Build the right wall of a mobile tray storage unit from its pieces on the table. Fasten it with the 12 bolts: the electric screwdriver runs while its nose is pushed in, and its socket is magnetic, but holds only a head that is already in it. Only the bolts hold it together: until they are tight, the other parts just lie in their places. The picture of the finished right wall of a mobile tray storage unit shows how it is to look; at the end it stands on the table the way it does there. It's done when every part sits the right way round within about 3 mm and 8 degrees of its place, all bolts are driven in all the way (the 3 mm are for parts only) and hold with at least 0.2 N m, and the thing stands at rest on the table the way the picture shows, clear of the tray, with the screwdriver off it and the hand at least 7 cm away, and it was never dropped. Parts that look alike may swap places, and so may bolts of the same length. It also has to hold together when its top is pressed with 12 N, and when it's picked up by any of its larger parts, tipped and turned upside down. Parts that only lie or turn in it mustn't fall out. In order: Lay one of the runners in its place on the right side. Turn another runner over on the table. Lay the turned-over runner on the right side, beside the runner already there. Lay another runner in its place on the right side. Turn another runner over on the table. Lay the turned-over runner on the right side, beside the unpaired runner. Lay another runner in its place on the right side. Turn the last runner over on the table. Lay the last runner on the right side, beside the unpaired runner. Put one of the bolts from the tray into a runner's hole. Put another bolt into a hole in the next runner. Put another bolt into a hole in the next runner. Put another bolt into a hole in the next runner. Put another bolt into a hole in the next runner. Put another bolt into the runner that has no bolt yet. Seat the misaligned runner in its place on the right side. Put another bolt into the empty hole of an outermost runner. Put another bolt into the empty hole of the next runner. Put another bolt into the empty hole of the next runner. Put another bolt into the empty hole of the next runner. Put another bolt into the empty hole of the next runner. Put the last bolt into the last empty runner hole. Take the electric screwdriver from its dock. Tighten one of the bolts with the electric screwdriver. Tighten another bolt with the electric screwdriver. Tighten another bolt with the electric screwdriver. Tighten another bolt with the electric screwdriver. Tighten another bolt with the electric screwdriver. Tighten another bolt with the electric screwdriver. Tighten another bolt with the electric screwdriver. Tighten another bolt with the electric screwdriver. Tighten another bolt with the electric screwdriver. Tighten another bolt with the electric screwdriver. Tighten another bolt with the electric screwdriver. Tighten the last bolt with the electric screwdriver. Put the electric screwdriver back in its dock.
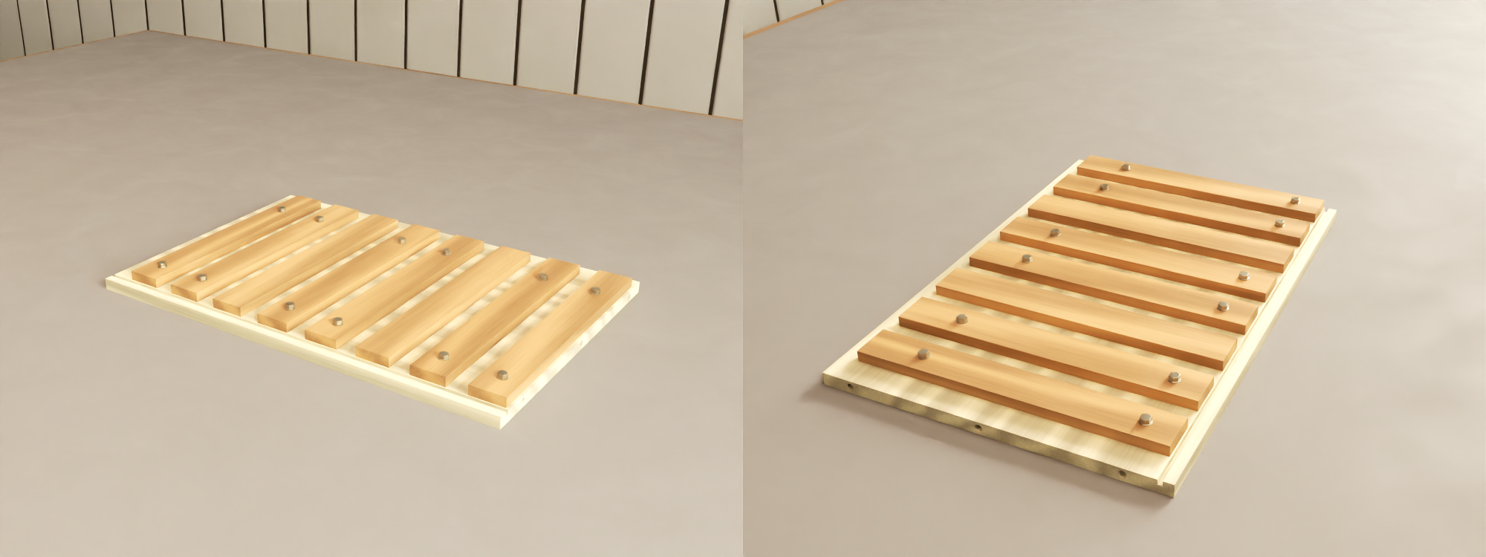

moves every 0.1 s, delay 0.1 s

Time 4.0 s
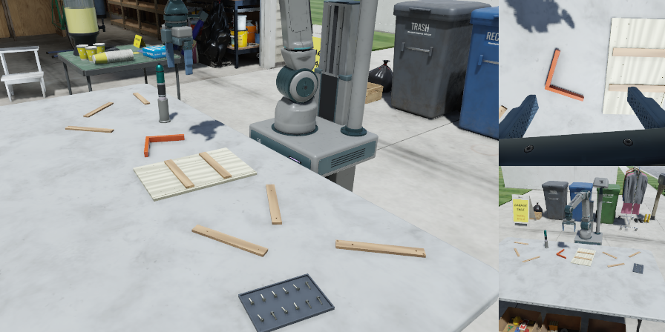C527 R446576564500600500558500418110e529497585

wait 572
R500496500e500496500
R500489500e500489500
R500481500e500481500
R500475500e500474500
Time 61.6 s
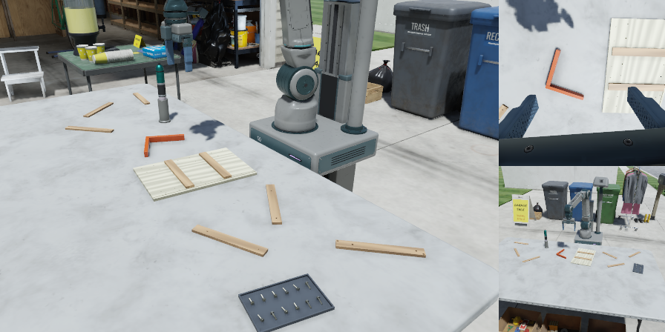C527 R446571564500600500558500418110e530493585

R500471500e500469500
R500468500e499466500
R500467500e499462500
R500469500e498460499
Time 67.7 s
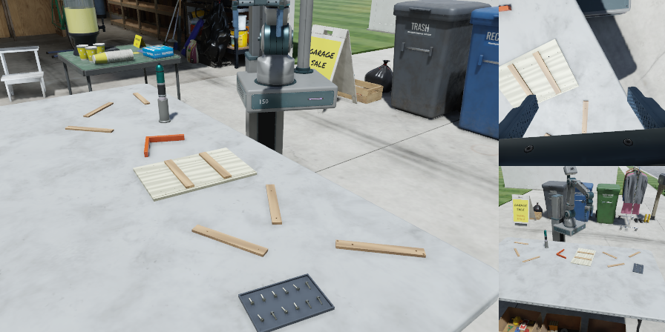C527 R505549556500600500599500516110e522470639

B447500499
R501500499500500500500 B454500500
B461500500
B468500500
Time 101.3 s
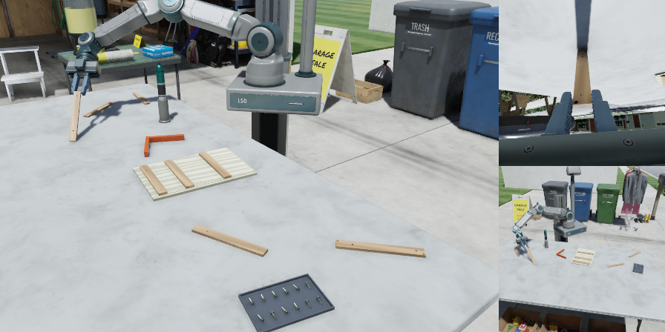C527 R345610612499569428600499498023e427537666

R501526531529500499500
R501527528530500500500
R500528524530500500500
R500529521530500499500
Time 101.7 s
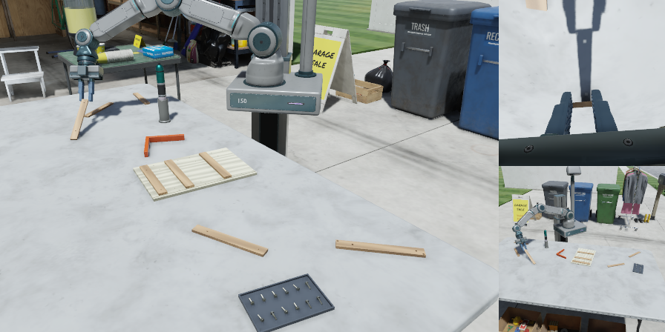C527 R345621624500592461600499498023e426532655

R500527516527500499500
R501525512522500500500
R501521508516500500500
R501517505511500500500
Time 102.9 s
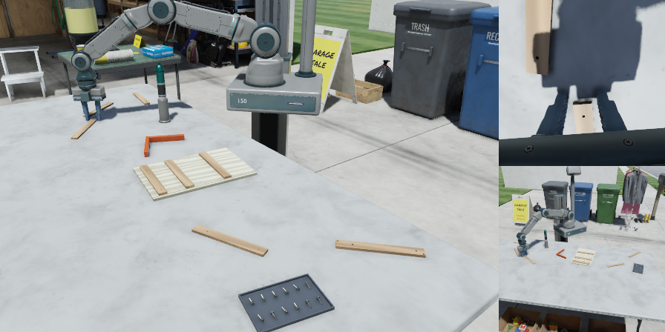C527 R346640631501600500600499497036e423539639

hold
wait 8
R500495496
R499488489
R499485478500500500503
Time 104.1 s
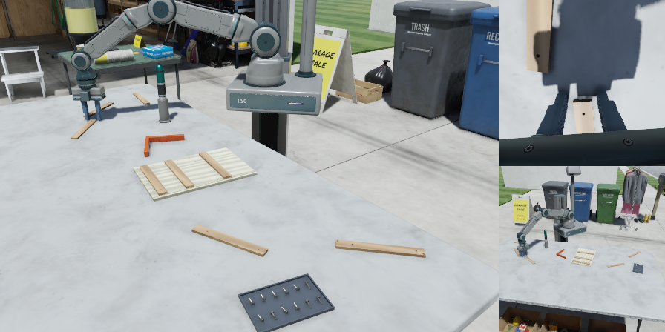C527 R346638629501600500600499498036e423538638

R498489466
R498495463500500500504
R499498470
R500499482
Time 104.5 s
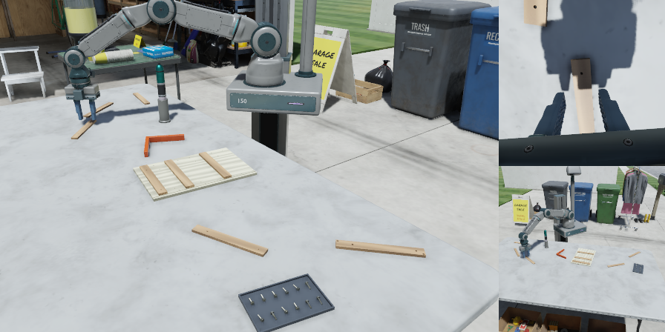C527 R345635615501600500600499498040e423538630

hold
hold
R500499500
hold
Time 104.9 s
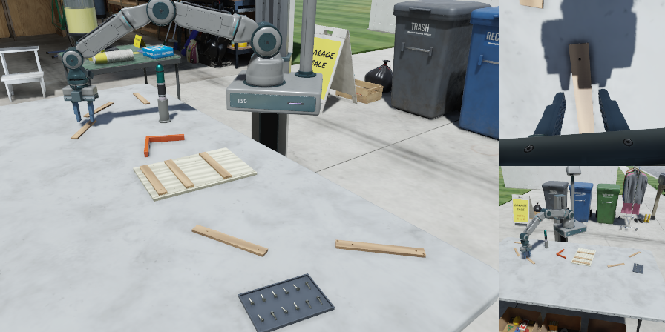C527 R345635614501600500600499497040e424538629

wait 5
R500500500500500500503
R501505500
R501512501500500500492
R501515501
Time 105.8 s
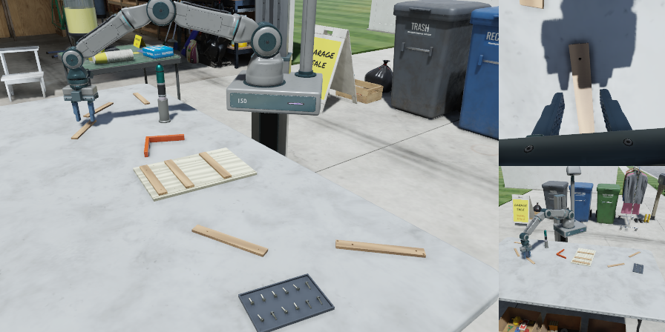C527 R345636614501600500600499497043e423539629

R501512501
R501507500
hold
hold
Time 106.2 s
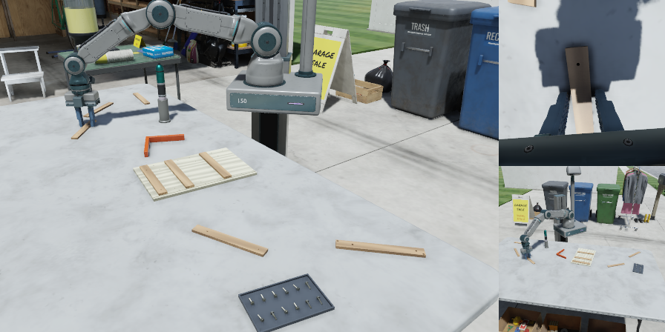C527 R346641614501600500600499497032e423541629

R500500500500500500468
hold
hold
hold
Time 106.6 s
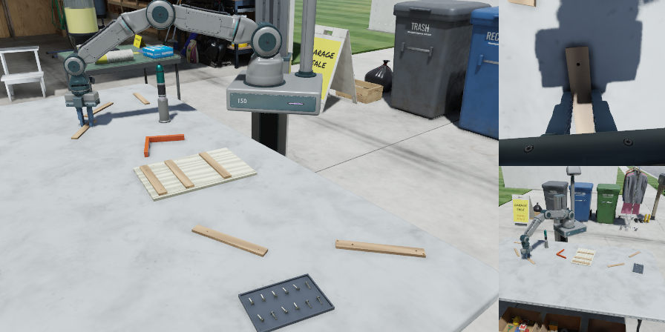C527 R346641614501600500600499497022e423541629

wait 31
R501495499500501500500
R502484497500502500500
R506474491500506500500
R516469482501514500500
R525474472501520500500
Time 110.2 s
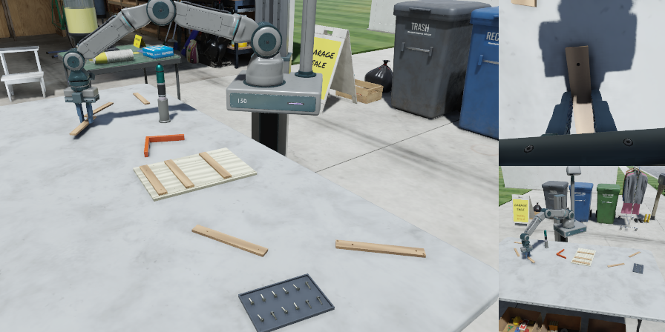C527 R347634611501600500600499491022e426533627

R532486464500524500500
R534497460500526499500
R535500459500526499500
R535500458500526500500
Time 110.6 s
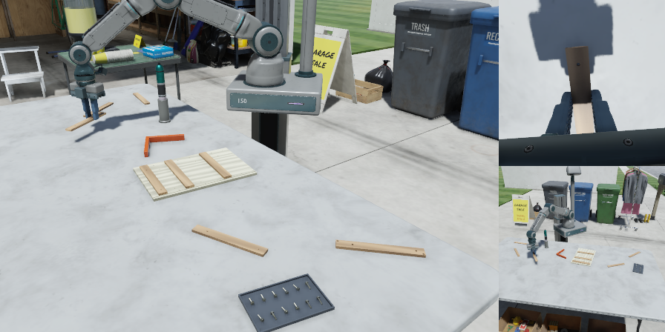C527 R361628596501600500590499457022e433521615

R535499459500526500500
R535500459500526500500
R535500459500526500500
R535500459500526500500
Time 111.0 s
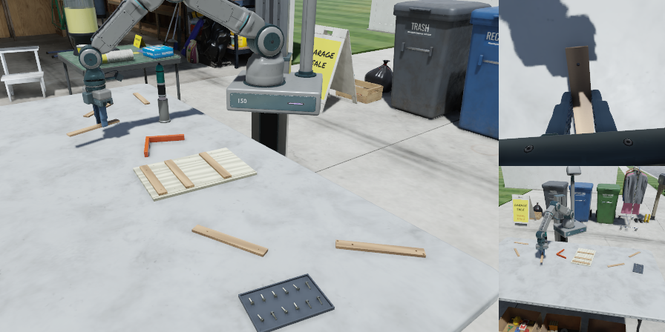C527 R376629579500600500568500427022e442515603

R534499460500527499500
R534500459500527500500
R535500458500526500500
R537501458500526500500
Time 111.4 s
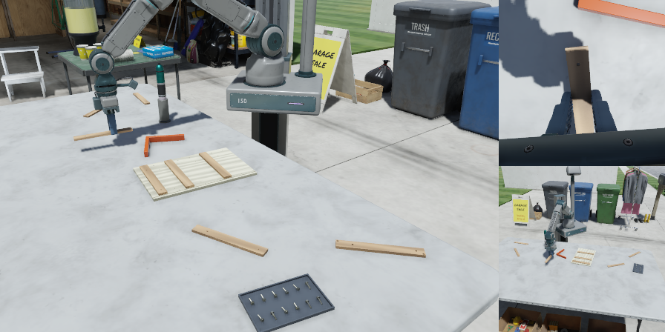C527 R390628562500600500535500406022e452513590

R536500459500526500500
R536500459500526500500
R535499459499526500500
R535499458499526500500
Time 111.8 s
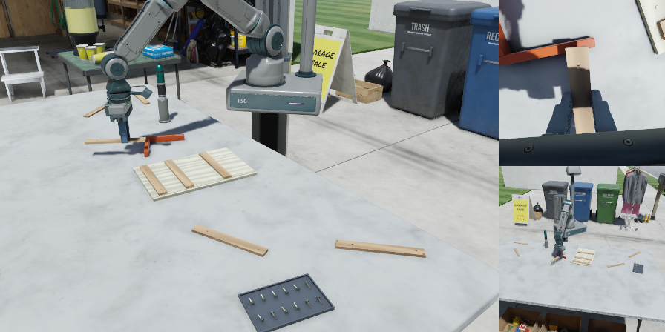C527 R405628545500600500498500400022e464512578

R535499457500526500500
R535500457500526500500
R535501459500526500500
R535500461500526500500
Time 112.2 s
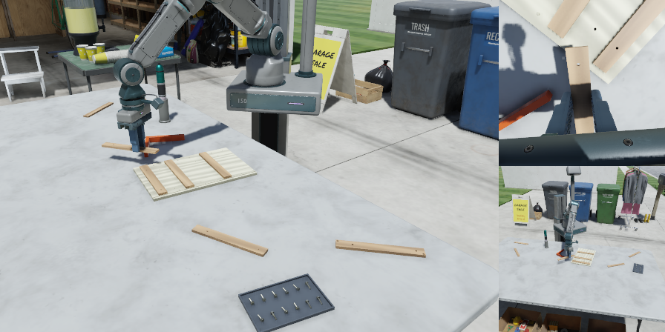C527 R420628527500600499461499408022e477515568

R535500461500527500500
R535499460500527500500
R535499460500526500500
R532504463500524500500
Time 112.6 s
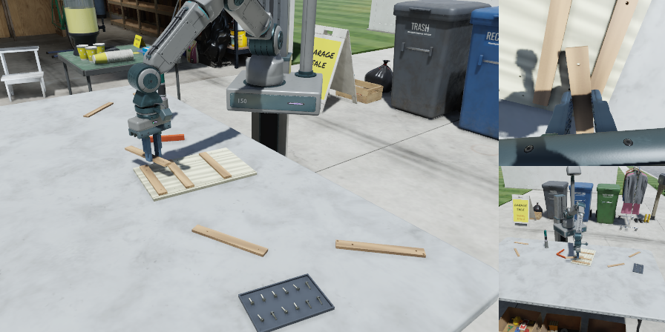C527 R435628511500600500429500430022e489520559

R524514472500521500500
R514520483499515500500
R506518492499508500500
R502511498
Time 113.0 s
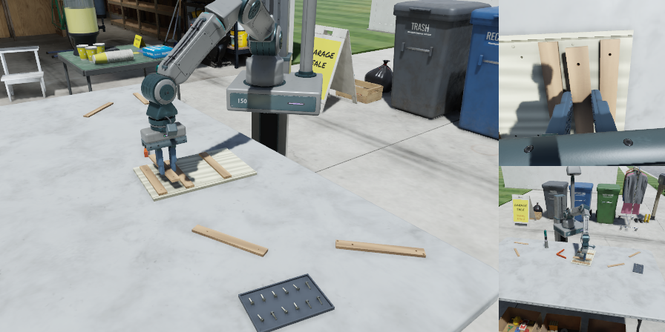C527 R444634501500600500413500451022e494527554

R500505500
hold
hold
hold
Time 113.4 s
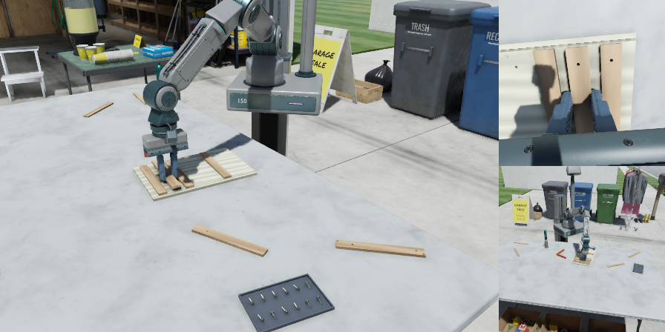C527 R444636500500600499413499451022e494528554

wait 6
R500501500
R500503500501501500500
R500506500
R500506500
R500505500
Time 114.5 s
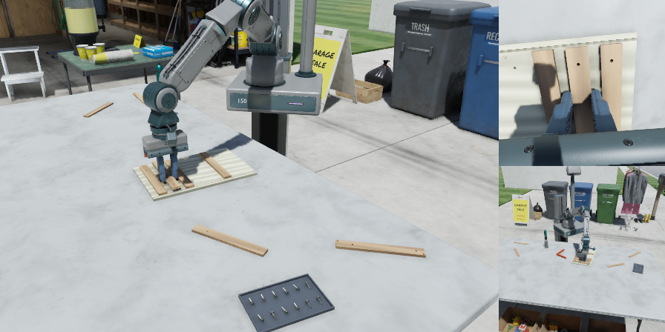C527 R444638500500600500412500452022e494530553

R500504500
R500503500
hold
R500503499
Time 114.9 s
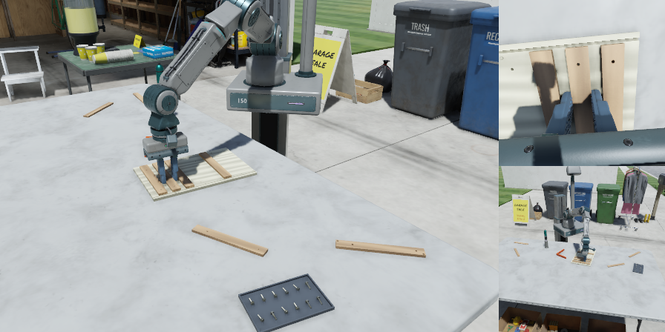C527 R444639500500600500412500452022e493530553

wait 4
R500501499
R500501499500500500515
R500501499500500500505
hold
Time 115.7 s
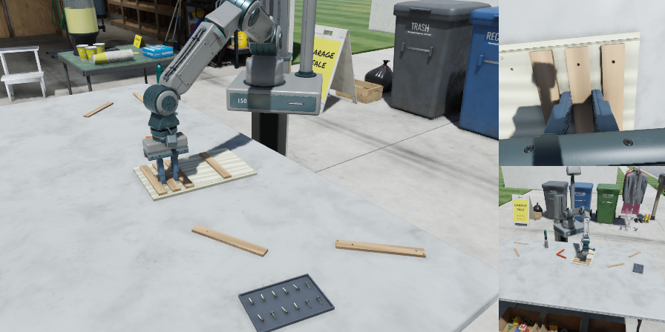C527 R444639500500600500412500452034e493530553

hold
hold
hold
hold
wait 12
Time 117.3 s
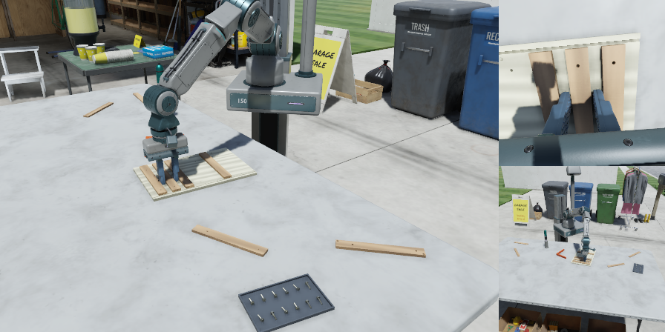C527 R444639500500600500412500452027e493530553

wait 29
R500493502500499500500
R498482504500497500500
R493474512500493501500
R485473524500487500500
R477481535500482500504
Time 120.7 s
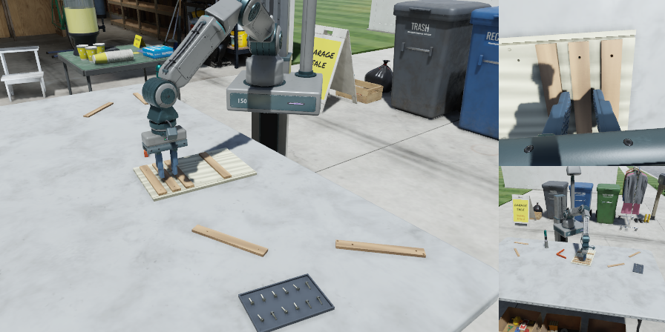C527 R442631504499600500416499446027e493522557

R471491544500481500500
R471498548500481500500
R472499550500481500500
R472499550500481500500
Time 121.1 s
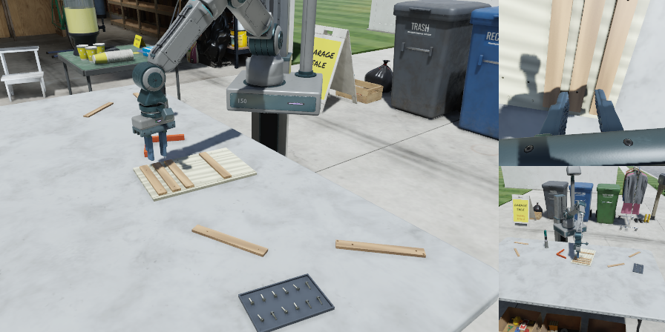C527 R431628522499600499434499425031e483513566

R473500550501481499500
R471501550501481500500
R470501550500481500500
R470501549500481500500
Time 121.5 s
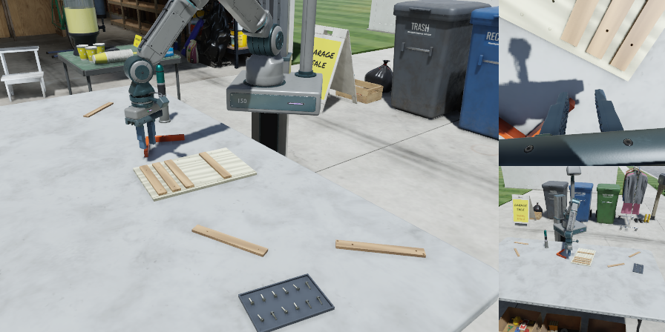C527 R419628543499600499457499410031e472507577

R470501549500481500500
R471501548500481500504
R470499549500481500500
R469499549501481500500
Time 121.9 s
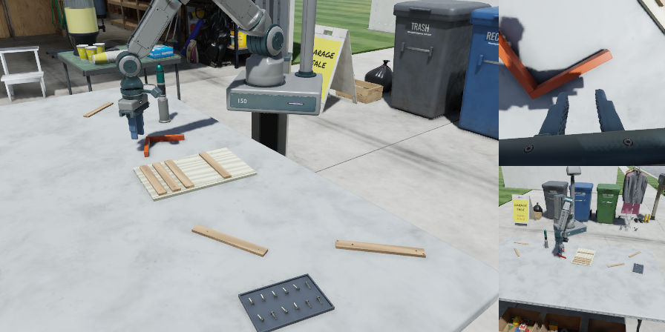C527 R406628563500600499484499401035e460505589

R470500548501481500500
R470501547500481500500
R470500547500481500500
R470500547500481500500
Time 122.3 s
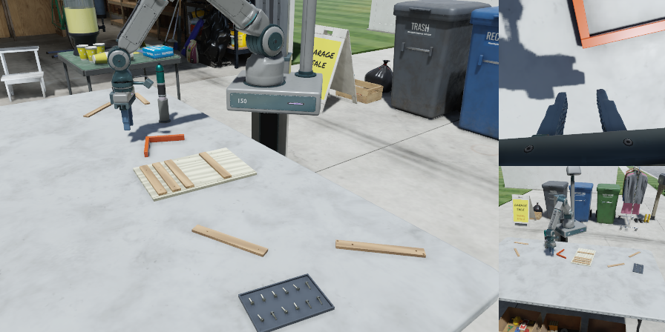C527 R393628583500600499512499401035e450505602

R471499546500482500500
R471500547500482500500
R470500548500481500500
R471501548500481500504
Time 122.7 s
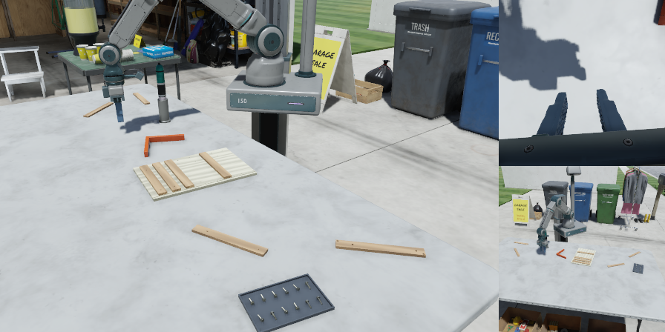C527 R381628603500600499538499407035e442508616

R471500547500481500500
R471499547500481500500
R470499548500481501500
R470499549500481501500
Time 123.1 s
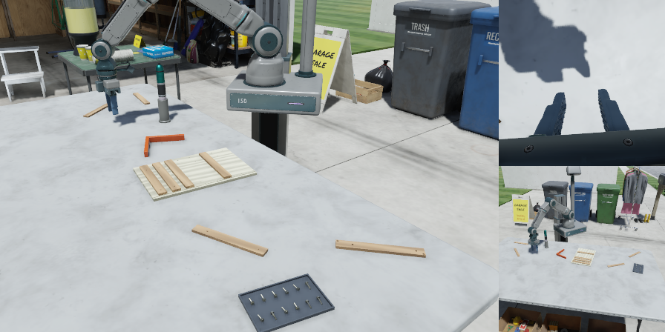C527 R368628622501600499562499421039e435514630

R472499548500481500500
R472499547500481500500
R472500547500482500500
R472500547501482501500
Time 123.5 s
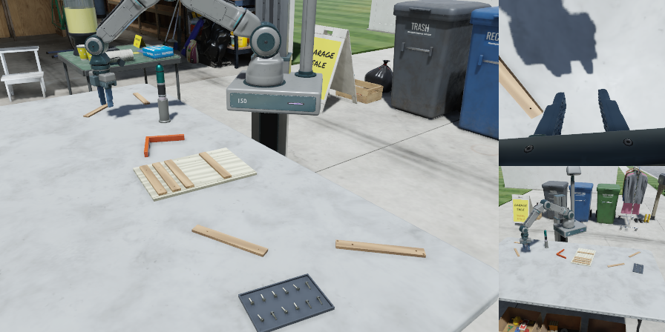C527 R356628643501600499581499442039e429522643

R471500546500481501500
R474505542500481500500
R479514535500483500500
R486519523500487501500
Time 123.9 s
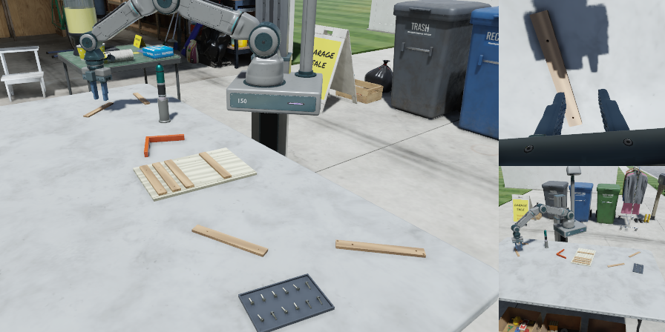C527 R345629661501600499594499465039e424537654

R493516510500493501500
R498510503
R499504499
hold
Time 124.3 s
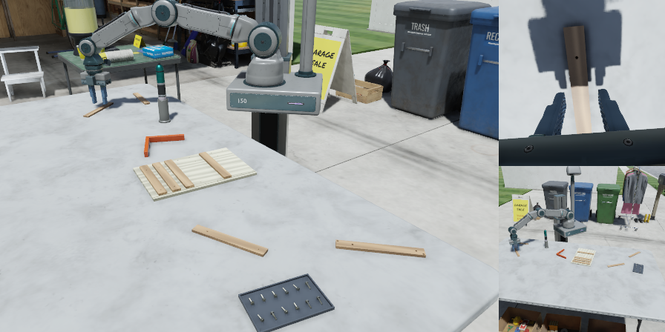C527 R342635665501600499597499474039e423543656

hold
hold
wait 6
R500505501
R500512502501500500493
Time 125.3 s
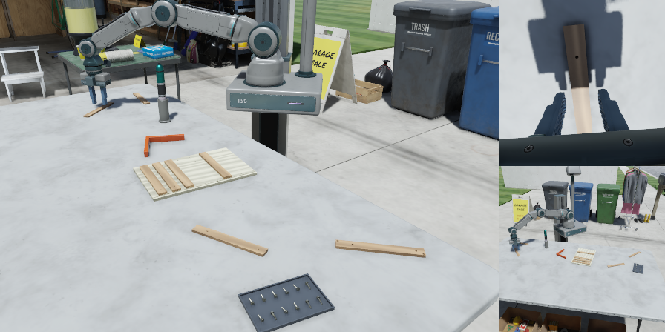C527 R342635665501600500596499474039e423544656

R500515502
R499512501
R500507501
hold
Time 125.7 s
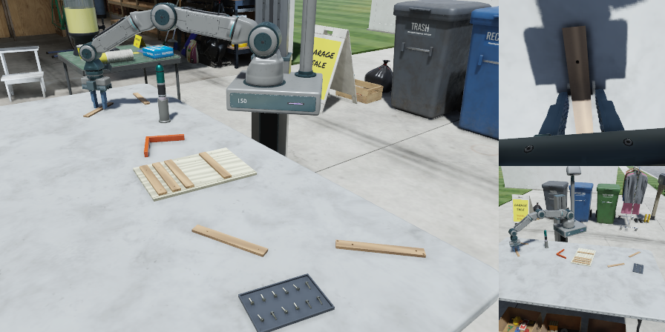C527 R341641666501600500596499474032e422547656

hold
R500499500500500500468
hold
hold
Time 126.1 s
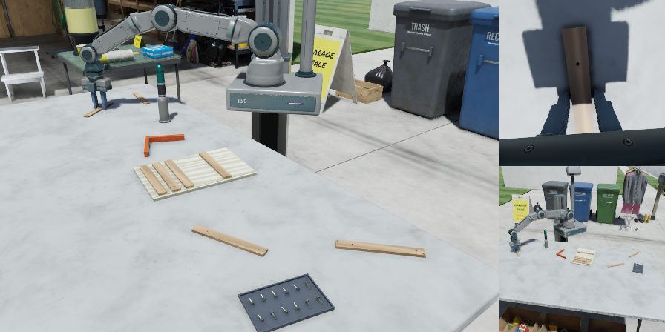C527 R341641666501600500596500474022e422547656

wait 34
R501494499
R502483497500499500500
R506472491500498500500
R514468481500496500500
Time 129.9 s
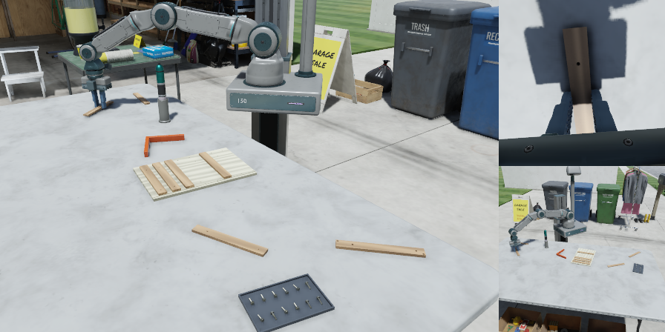C527 R342636665500600500597500475022e423541655

R523474470500494500500
R531487462500494500500
R534497458500494499500
R534500457500494499500
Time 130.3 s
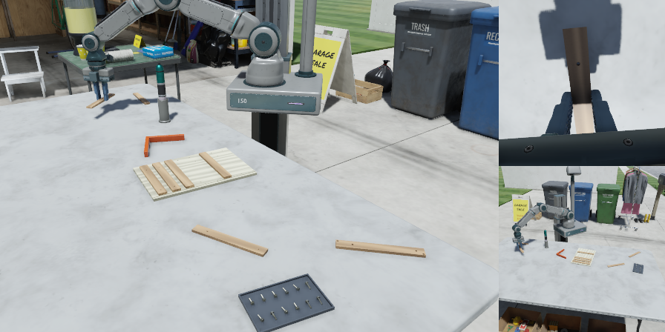C527 R352628652500600500598500482022e429523648

R534499456500493500500
R535500457499494500500
R534501457499494499500
R532500456500494499500
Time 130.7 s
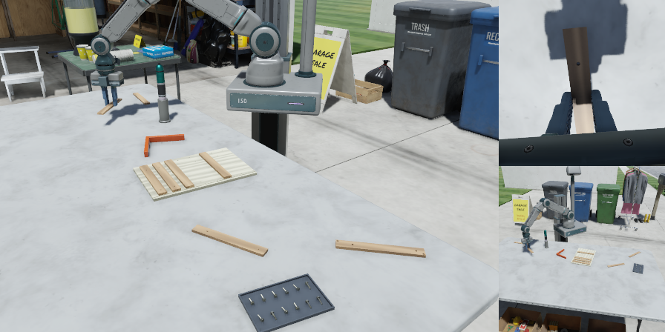C527 R367628634500600500600500491022e435512640

R531499455500493500500
R531499456500494500500
R532499457500494500500
R533500457500494499500
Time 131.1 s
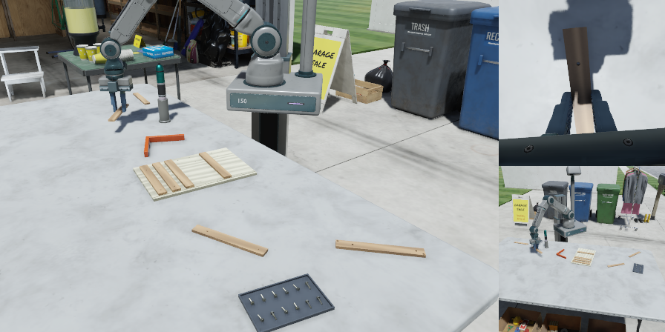C527 R380628616500600500600500500022e441505630

R533499456500494499500
R533500457500494500500
R533500457500493500500
R534500457500493500500
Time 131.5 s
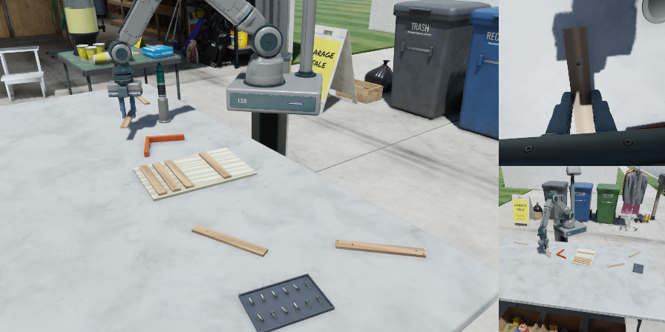C527 R394628598500600501600500509022e446501620

R533500457500494500500
R533500457499494500500
R533499458499494499500
R533498457500494499500
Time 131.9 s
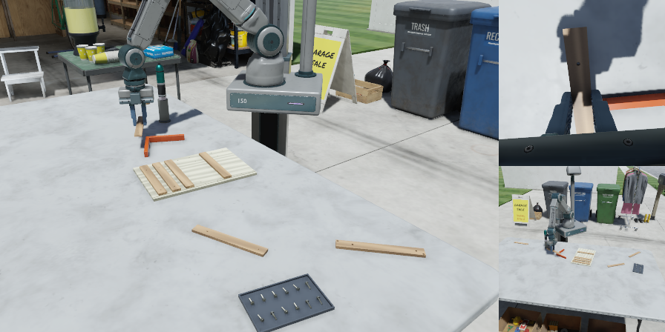C527 R408628580500600500598500519022e452499610

R534499457500494500500
R534500457500493500500
R533500458500493500500
R533500457500494500500
